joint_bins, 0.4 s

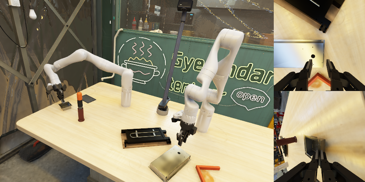R joints -70 72 1 46 -28 98 55, 367 -770 808, 25 64 -72, -26 -68 -69, 4. L joints 6 25 -13 121 9 36 88, 397 231 866, 0 0 -100, -92 39 0, 38. Camera 1173 251 1484, -83 -36 -42, -43 90 8

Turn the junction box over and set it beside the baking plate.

128 128 128 128 128 128 128 1 128 128 128 128 128 128 128 115
